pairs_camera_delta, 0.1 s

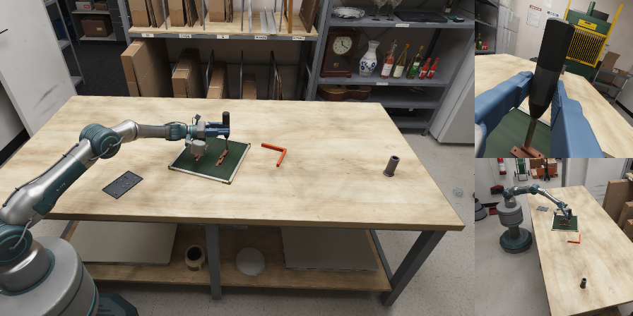R -49 -125 1375, 100 -2 1, 2 64 -77, 33. Base. Camera 926, 1 -77 -63

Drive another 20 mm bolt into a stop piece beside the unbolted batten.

position x=+1 y=+5 z=+4 rotation rx=-0.4 ry=-0.2 rz=+0.3 grip=-32 | base forward=+0 left=+0 turn_left=+0.0
